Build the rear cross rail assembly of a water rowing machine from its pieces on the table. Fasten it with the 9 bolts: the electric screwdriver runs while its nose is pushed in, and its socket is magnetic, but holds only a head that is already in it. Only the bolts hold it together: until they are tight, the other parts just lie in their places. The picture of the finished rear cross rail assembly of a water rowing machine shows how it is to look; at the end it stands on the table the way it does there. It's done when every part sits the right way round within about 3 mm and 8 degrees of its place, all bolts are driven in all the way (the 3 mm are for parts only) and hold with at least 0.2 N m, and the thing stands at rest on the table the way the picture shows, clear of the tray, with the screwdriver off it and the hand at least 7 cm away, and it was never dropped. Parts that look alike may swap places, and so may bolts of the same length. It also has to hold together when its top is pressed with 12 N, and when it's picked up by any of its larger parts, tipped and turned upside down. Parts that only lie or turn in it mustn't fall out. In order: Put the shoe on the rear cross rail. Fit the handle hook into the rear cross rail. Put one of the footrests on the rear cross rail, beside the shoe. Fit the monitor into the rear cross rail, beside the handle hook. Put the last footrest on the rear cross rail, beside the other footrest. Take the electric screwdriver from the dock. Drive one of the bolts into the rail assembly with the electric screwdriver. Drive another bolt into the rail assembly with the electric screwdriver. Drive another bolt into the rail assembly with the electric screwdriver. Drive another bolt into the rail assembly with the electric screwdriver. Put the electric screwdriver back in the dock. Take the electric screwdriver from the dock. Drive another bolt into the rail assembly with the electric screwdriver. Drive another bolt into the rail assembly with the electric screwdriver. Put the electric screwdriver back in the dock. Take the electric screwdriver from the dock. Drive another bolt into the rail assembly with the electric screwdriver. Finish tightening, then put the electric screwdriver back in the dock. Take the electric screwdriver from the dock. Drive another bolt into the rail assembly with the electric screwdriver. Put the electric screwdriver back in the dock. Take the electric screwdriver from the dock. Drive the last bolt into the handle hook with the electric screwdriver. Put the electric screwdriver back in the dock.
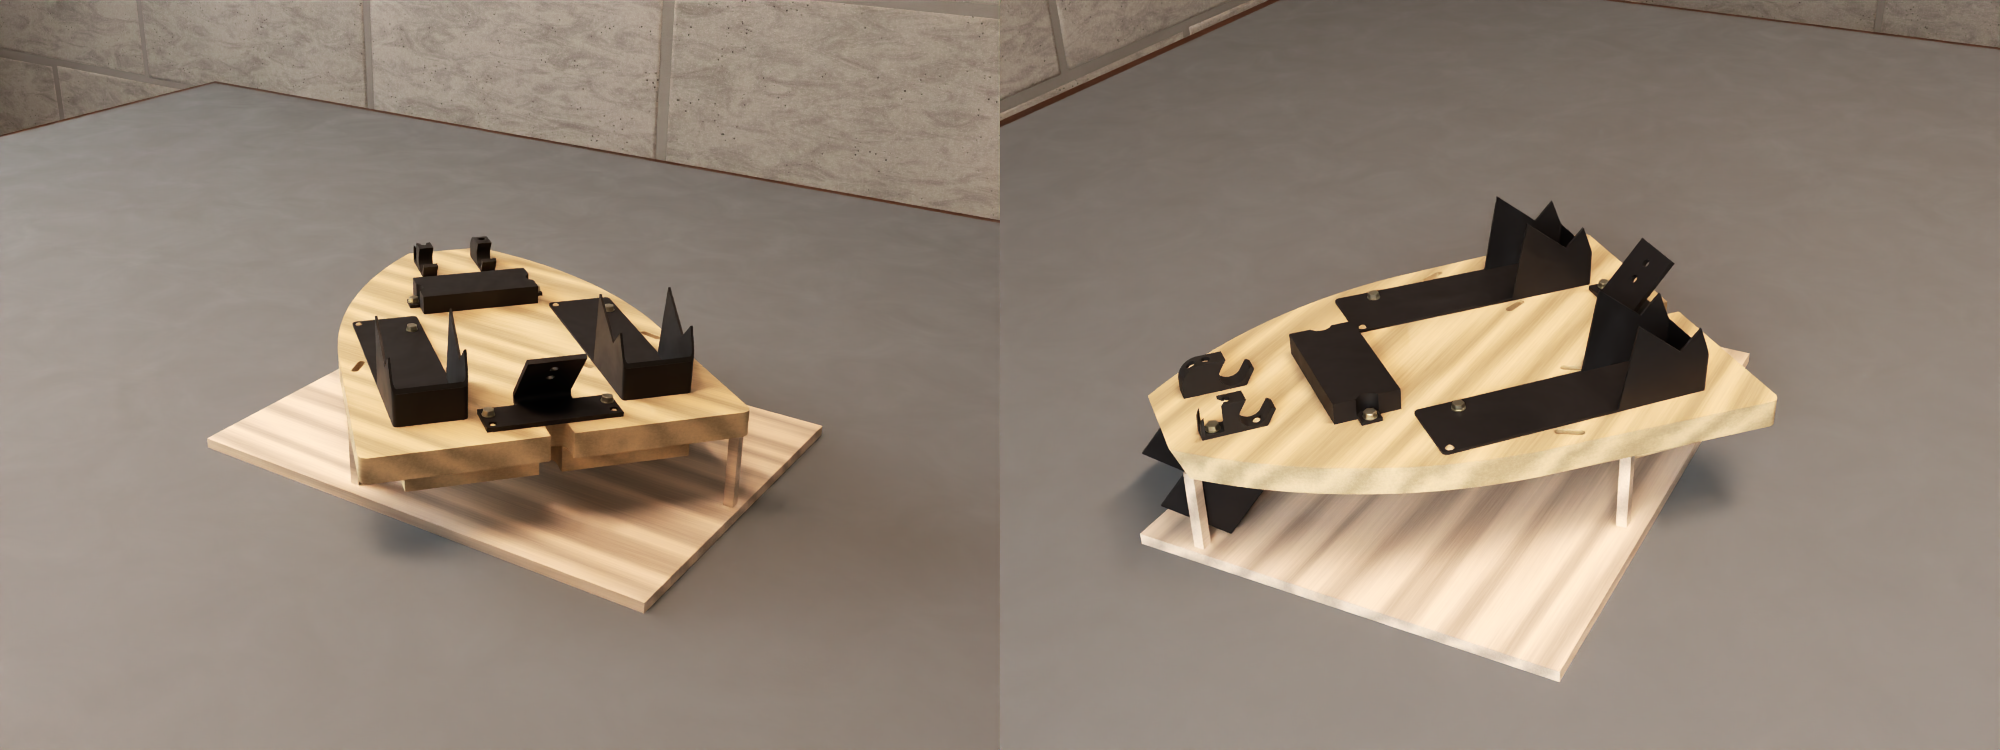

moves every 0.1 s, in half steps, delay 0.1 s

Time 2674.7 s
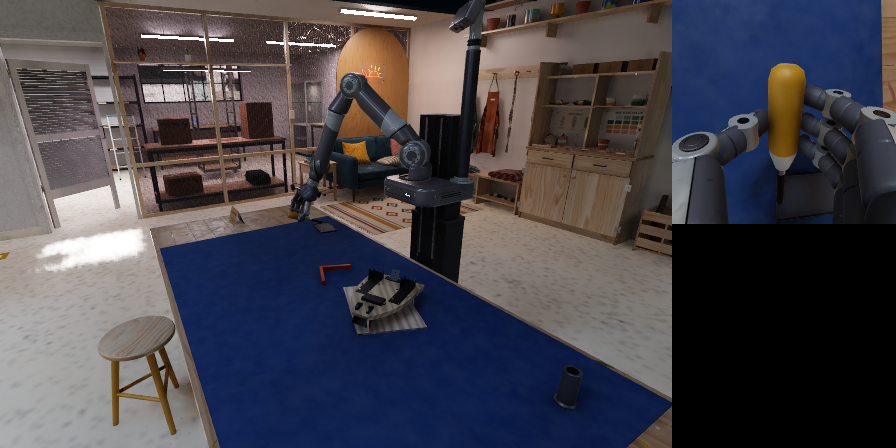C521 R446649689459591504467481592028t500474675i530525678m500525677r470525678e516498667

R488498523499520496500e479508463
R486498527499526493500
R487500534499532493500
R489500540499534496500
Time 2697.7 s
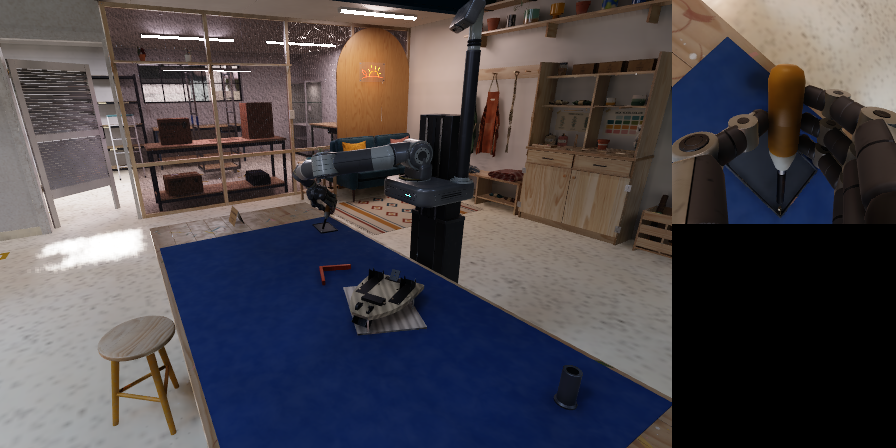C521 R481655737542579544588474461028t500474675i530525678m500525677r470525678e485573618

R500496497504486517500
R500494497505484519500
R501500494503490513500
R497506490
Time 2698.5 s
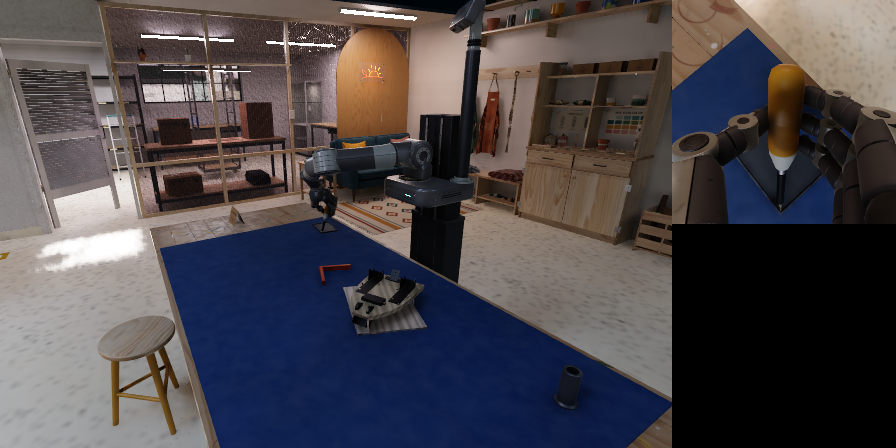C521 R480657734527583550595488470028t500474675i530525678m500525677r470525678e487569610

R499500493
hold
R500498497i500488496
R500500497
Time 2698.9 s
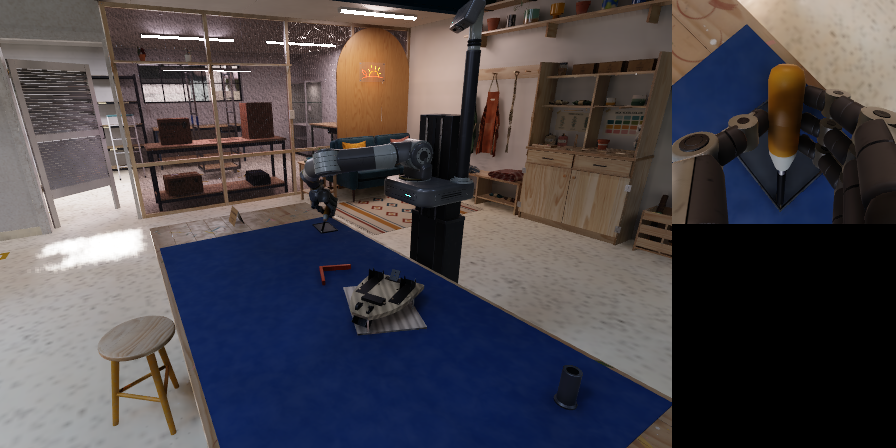C521 R480657733526583549595488470028t500474675i530525678m500525677r470525678e487569608

R502500496502494509500
R503498495505484522500e508468475
R503498495507480528500
R502498496507482528500e506434495
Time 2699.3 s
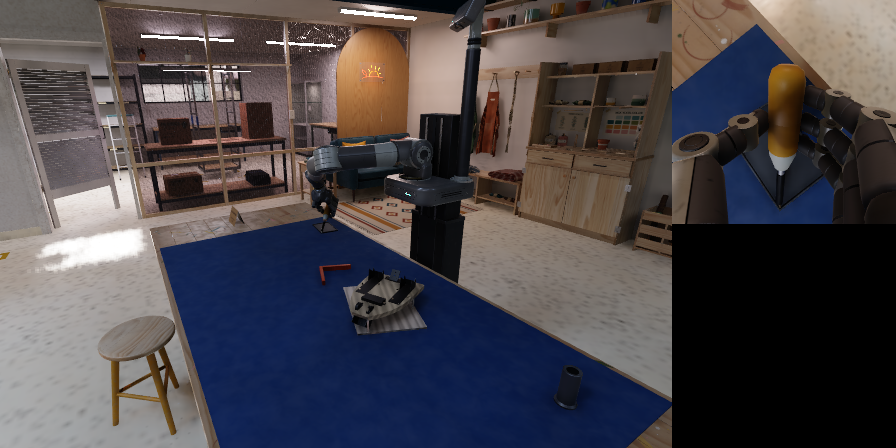C521 R480657733511584554598502478028t500474675i530525678m500525677r470525678e489563605

R506498495505484525500
R508496494505486522500
R508496494505488519500e505518481
R503496497504488515500
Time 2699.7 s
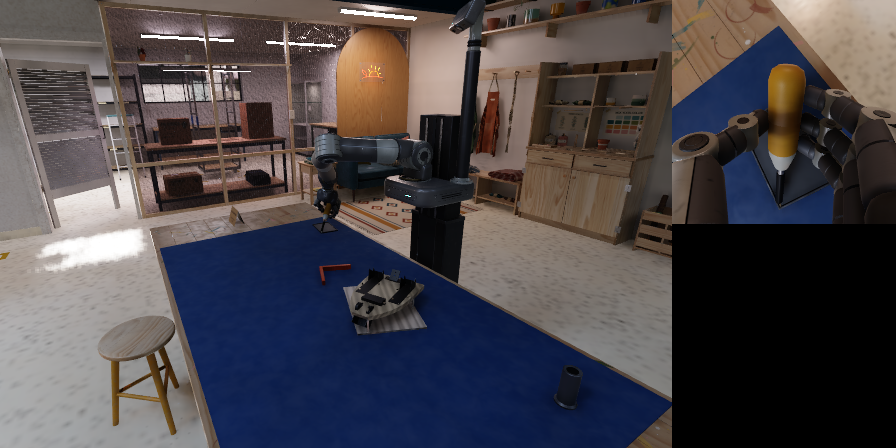C521 R481657732491582557598519489028t500474675i530526678m500525677r470525678e489557604

R500494500502492509500
R501494502
R501494502
R501494504
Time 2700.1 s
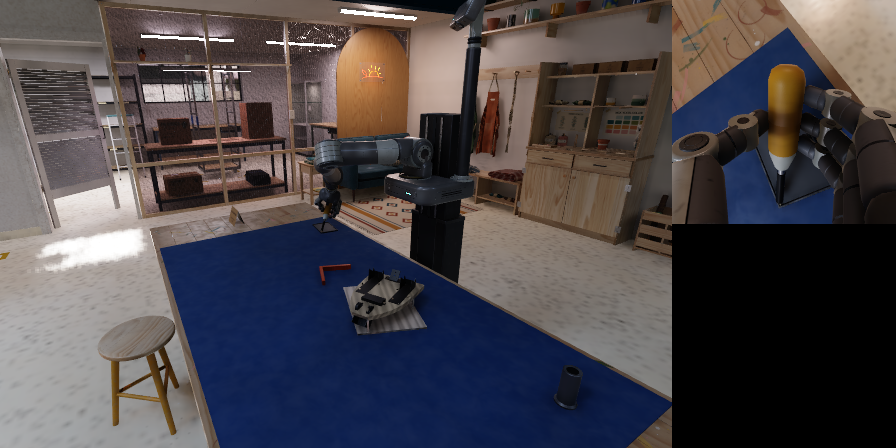C521 R481656732486581558597523492028t500474675i530525678m500525677r470525678e490560602

R503492510
R504492515
R506492516
R504494515
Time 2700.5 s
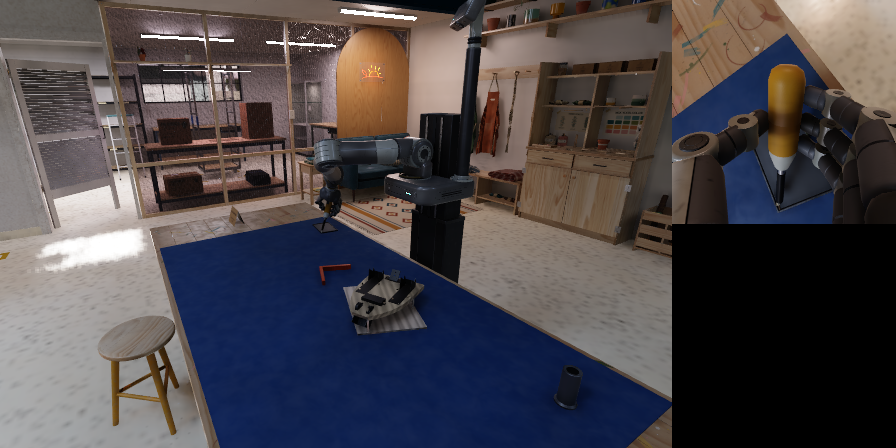C521 R482655735486581558597522492028t500474675i530525678m500525677r470525678e489560605

hold
R501496502
hold
hold
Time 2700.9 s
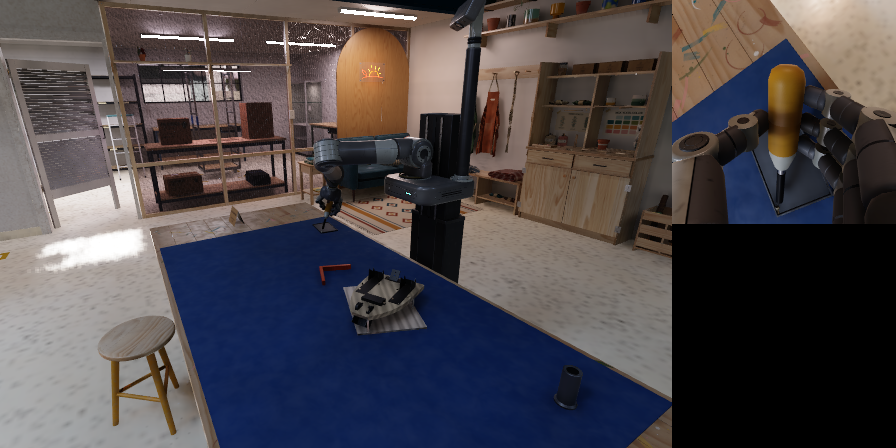C521 R482654736486581558597523492028t500474675i530525678m500525677r470525678e488560606

hold
hold
hold
hold
hold
hold
hold
hold
hold
hold
hold
hold
hold
hold
hold
hold
Ri500488497
Rt500523491
hold
hold
hold
hold
hold
hold
hold
hold
hold
hold
hold
hold
hold
hold
Ri500488496
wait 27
Rr500487495
hold
hold
hold
Rm500488497
hold
hold
hold
hold
hold
hold
hold
hold
hold
hold
hold
Rr500487496
hold
Rm500488496
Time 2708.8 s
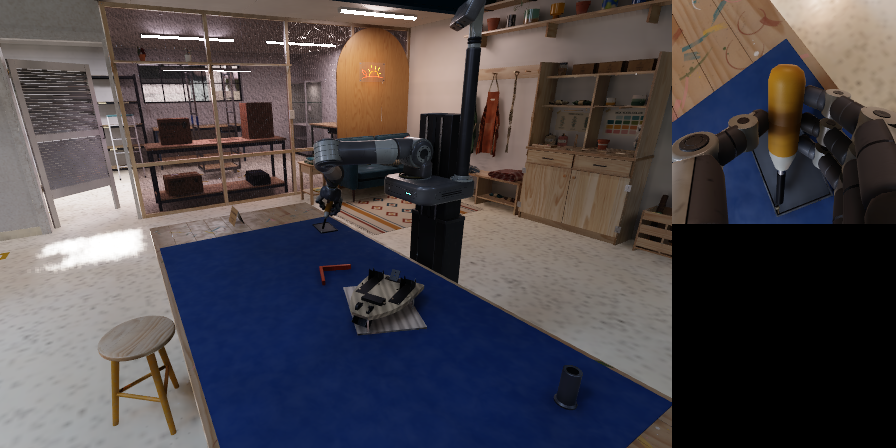C521 R482654736486581558597523492028t500474675i530525678m500525678r470525678e488560606

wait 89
R499498498
R487498500500490497500
R473498502501480494500
R464498504501474494500
R464498504499474493500
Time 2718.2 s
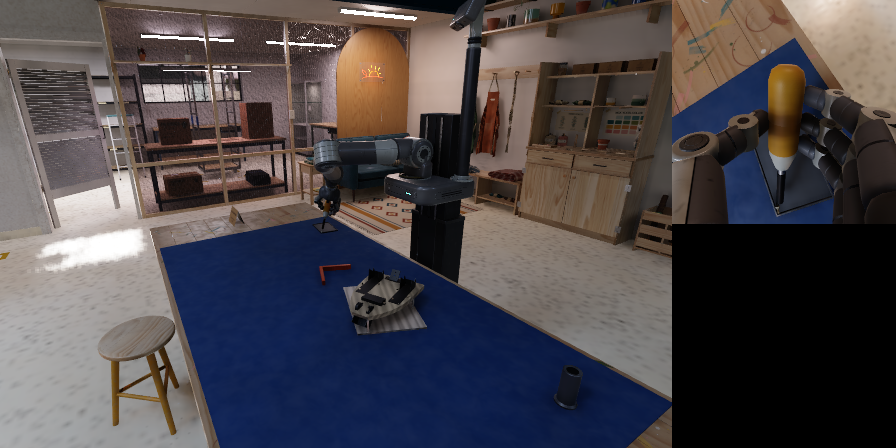C521 R478654737482581556598520502028t500474675i530525678m500525678r470525678e488561607

R464498504499474493500r500488496
R463498502499474493500
R476502496499482496500
R494506489
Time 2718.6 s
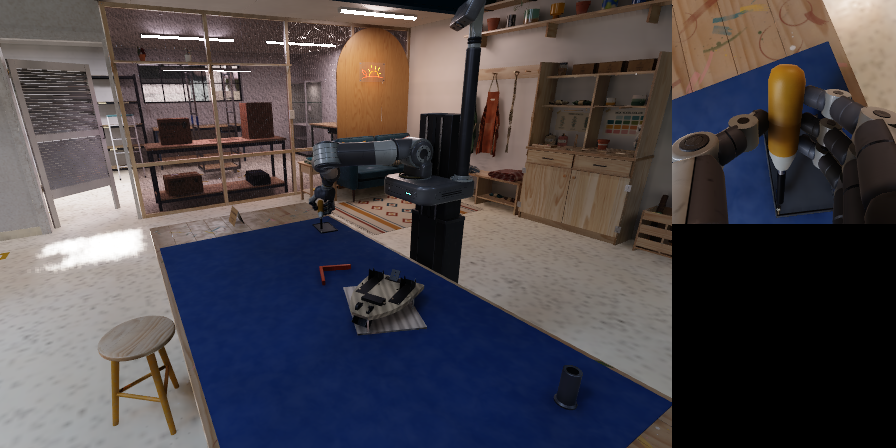C521 R470655737477582552597514520028t500474675i530525678m500525678r470525678e487562609

R504508486
R503508487
R502506490
R504502492
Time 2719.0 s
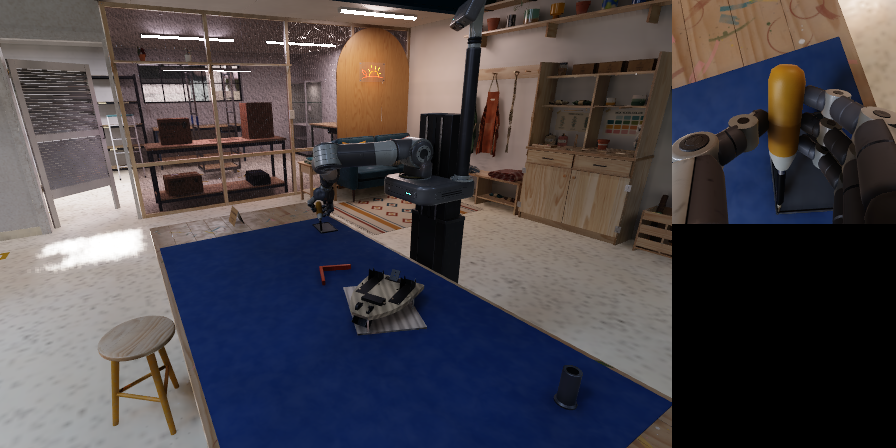C521 R469657735476582551596514523028t500474675i530525678m500525678r470525678e488564607

R511498494500508500500
R517498496500518500500
R522500498500522500500
R522498498500522500500
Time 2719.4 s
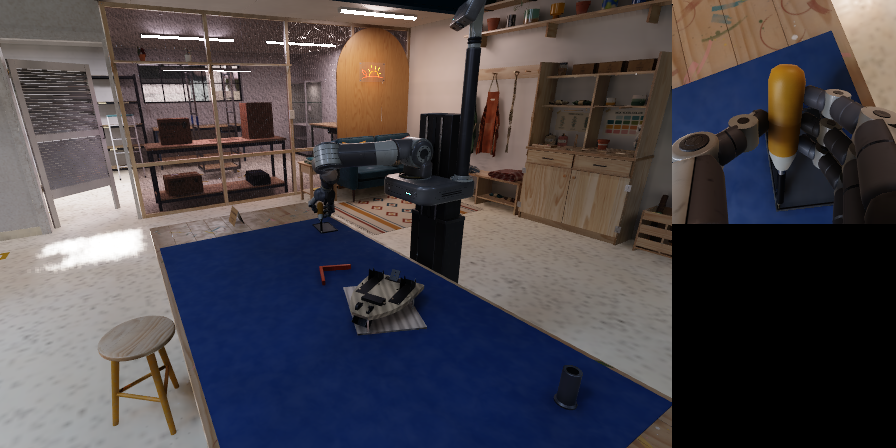C521 R472657734480582553598514514028t500474675i530525678m500525678r470525678e488562606

R516498497500516500500
R506500498t500522491i500487496
R502502496498506491500
R497500497499510483500e497458518
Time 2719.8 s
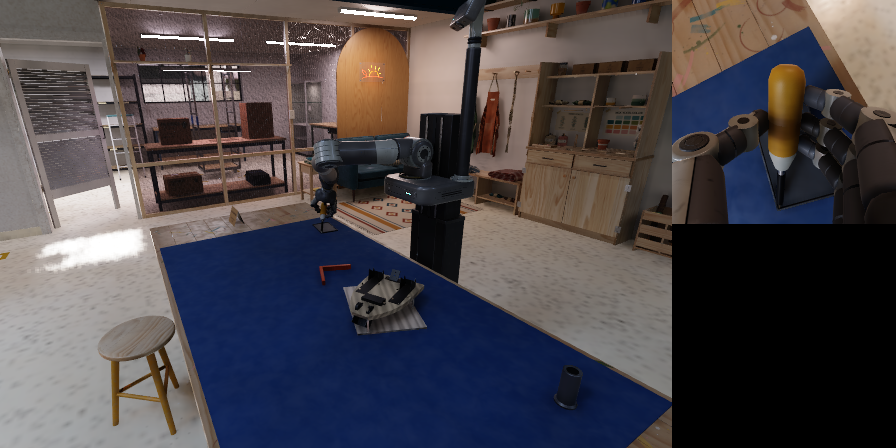C521 R475657733486582555599513504028t500474675i530525678m500525678r470525677e488558606

R492498496499512480500e499478511
R492496496499514477500e499522496
R495498497500516474500
R495500497498518473500
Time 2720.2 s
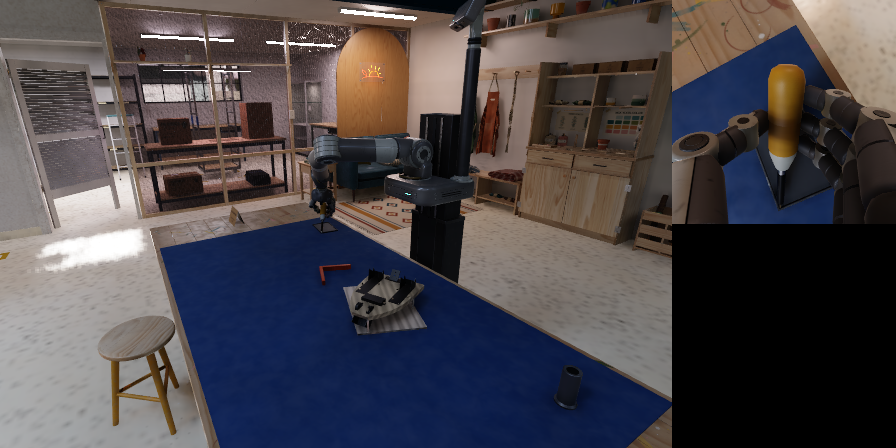C521 R475657733502584555600500496028t500474675i530525678m500525678r470525677e488557607

R494498499499520470500
R496494498499514477500
R499492498500506490500i500488496
R501492502
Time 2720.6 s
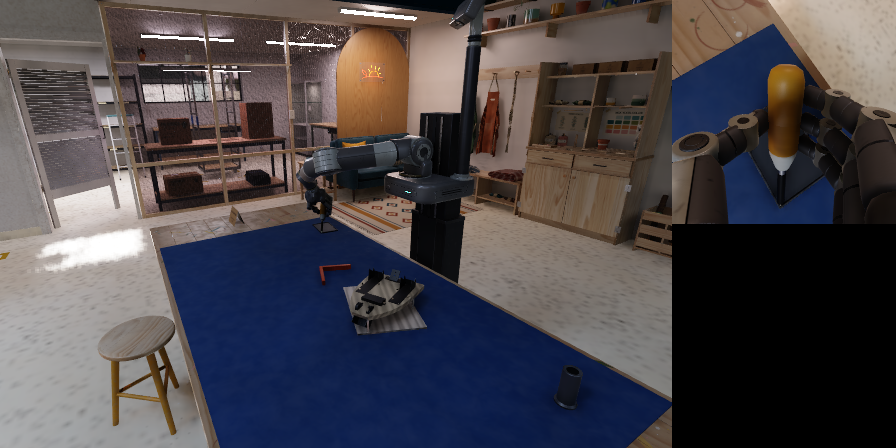C521 R474656733526581552596480483028t500474675i530525678m500525678r470526678e487569609

R501494504
R501496507
R500494510
R501490514
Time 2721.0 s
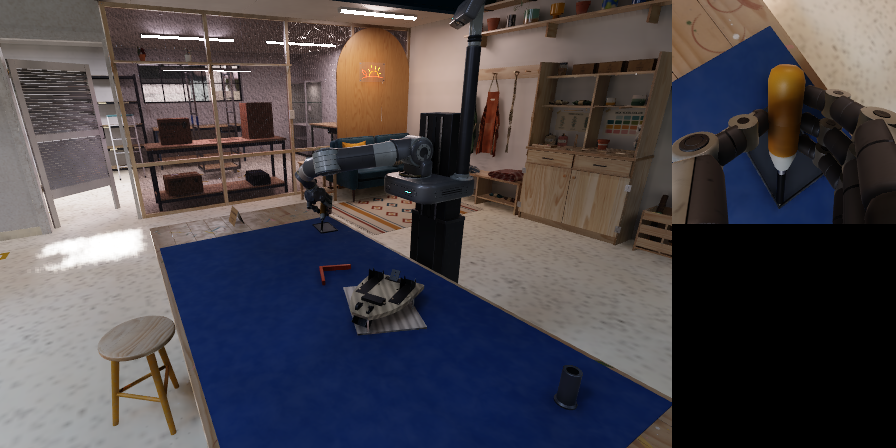C521 R474656734526581552596480483028t500474675i530525678m500525678r470526678e487568610

R501490517
R501492514
R501496507
hold
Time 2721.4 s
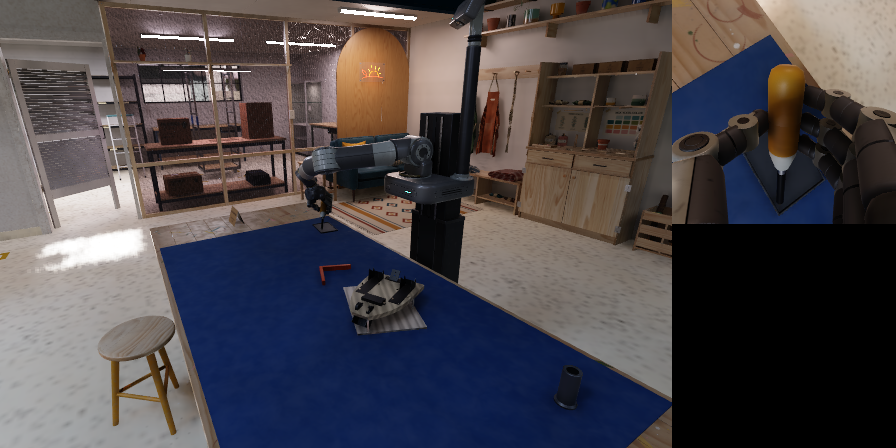C521 R475654737526581552596480483028t500474675i530525678m500525678r470526678e486567612

hold
hold
hold
hold
hold
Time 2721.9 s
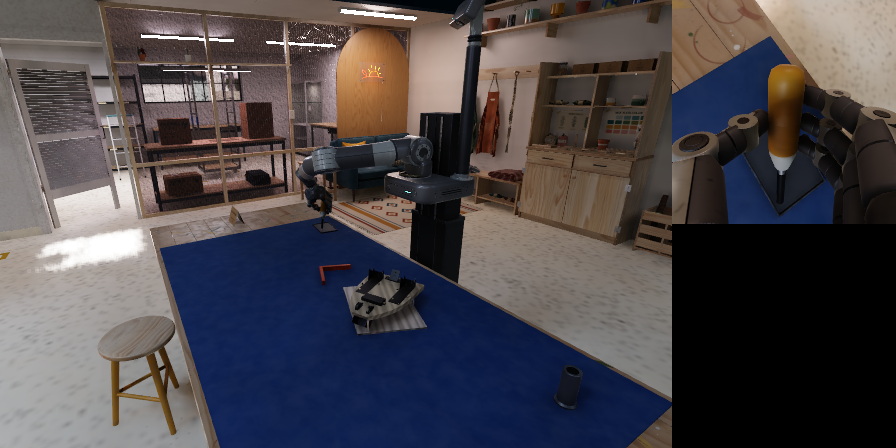C521 R474654737526581552596480483028t500474675i530525678m500525678r470526678e486568612

hold
hold
hold
hold
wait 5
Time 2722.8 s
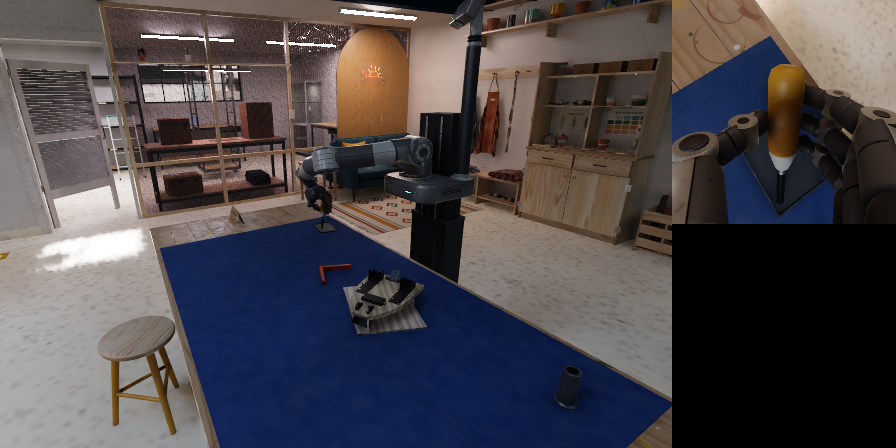C521 R474654737526581552596480483028t500474675i530525678m500525678r470526678e486568612

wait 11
Rm500487496
hold
hold
hold
hold
hold
hold
hold
hold
hold
hold
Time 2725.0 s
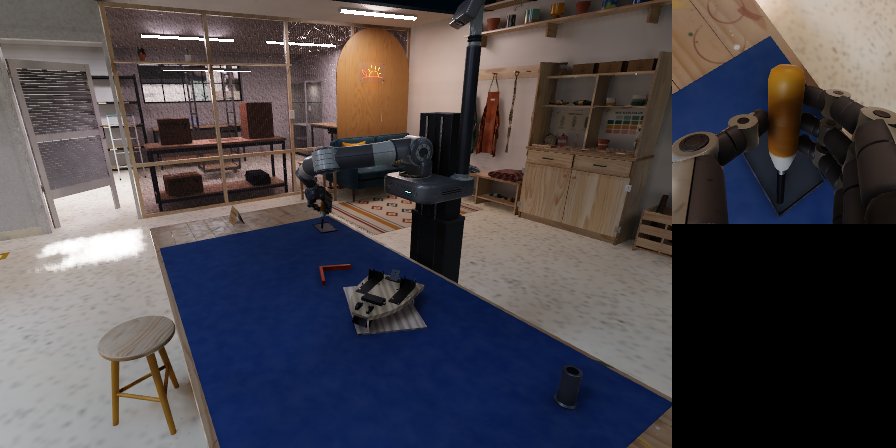C521 R474654737526581552596480483028t500474675i530525678m500525678r470526678e486568612

hold
hold
hold
hold
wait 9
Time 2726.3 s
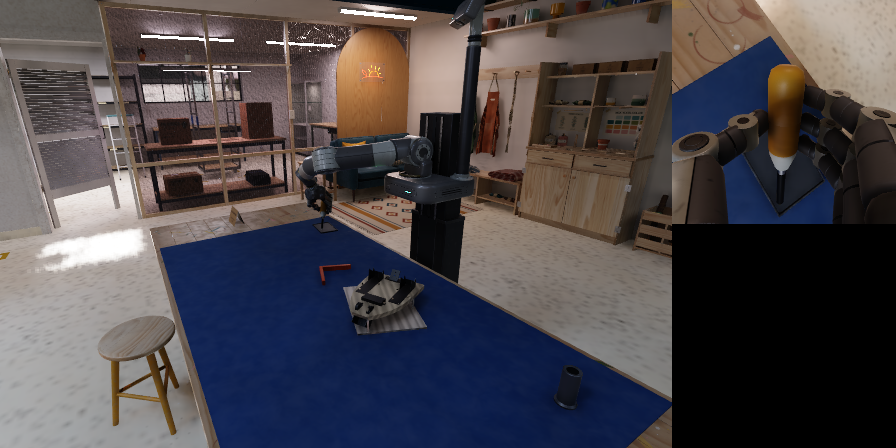C521 R474654737526581552596480483028t500474675i530525678m500525678r470526678e486568612

hold
hold
hold
hold
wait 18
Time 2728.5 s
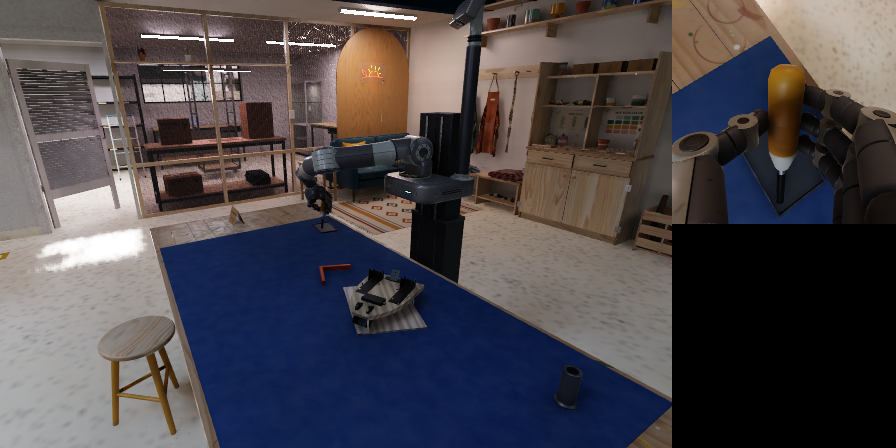C521 R474654737526581552596480483028t500474675i530525678m500525678r470526678e486568612

hold
hold
hold
hold
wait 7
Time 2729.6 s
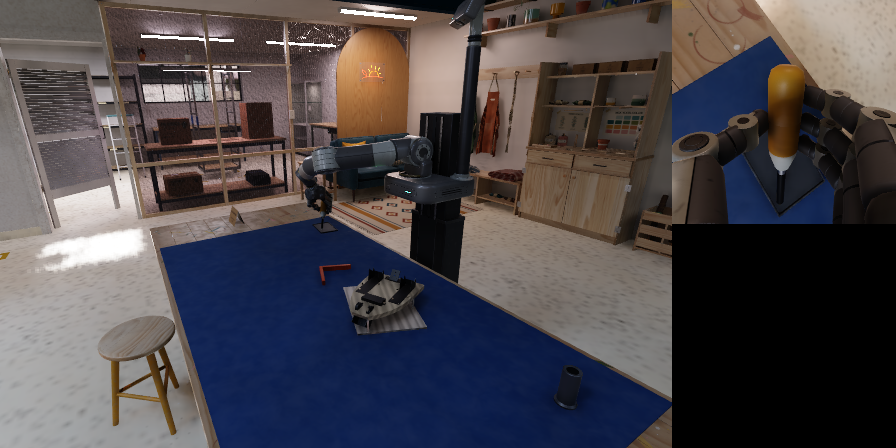C521 R474654737526581552596480483028t500474675i530525678m500525678r470526678e486568612

hold
hold
hold
hold
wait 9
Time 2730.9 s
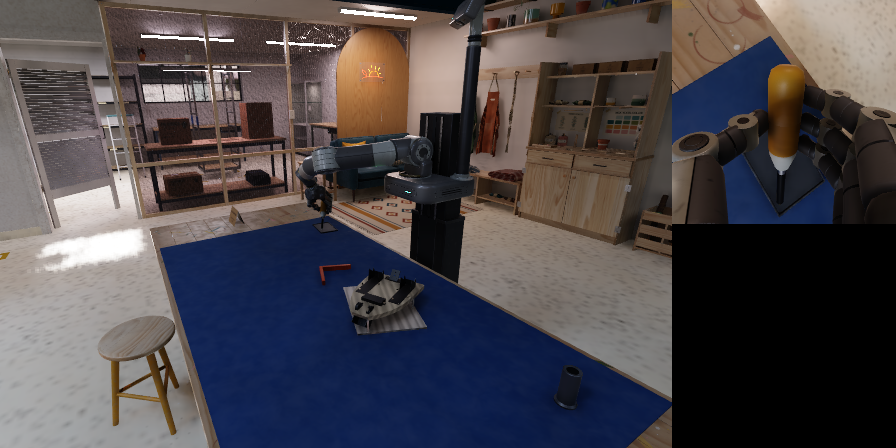C521 R474654737526581552596480483028t500474675i530525678m500525678r470526678e486568612

hold
hold
hold
hold
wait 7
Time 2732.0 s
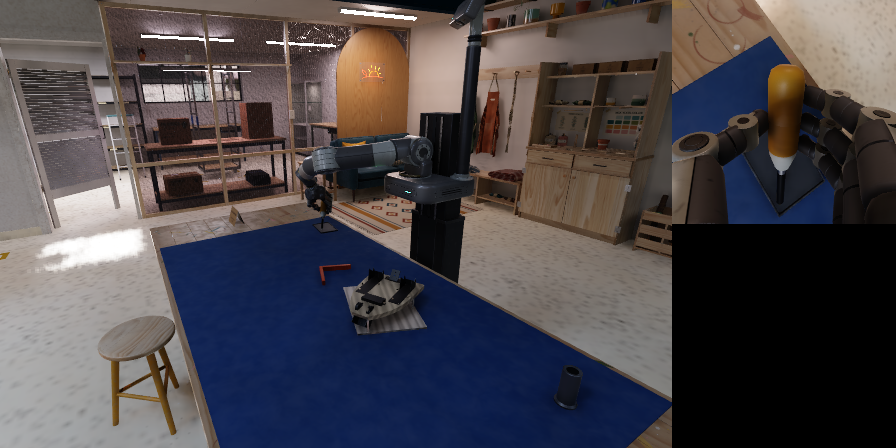C521 R474654737526581552596480483028t500474675i530525678m500525678r470526678e486568612

hold
hold
hold
hold
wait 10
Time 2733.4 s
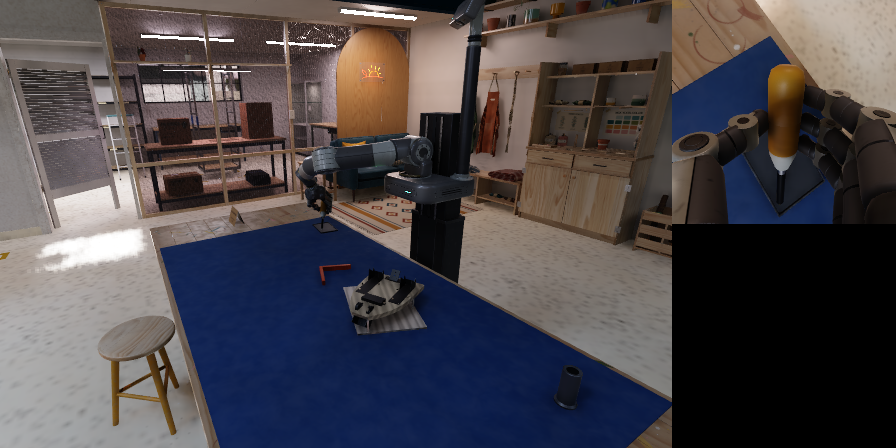C521 R474654737526581552596480483028t500474675i530525678m500525678r470526678e486568612

hold
hold
Ri500487496
hold
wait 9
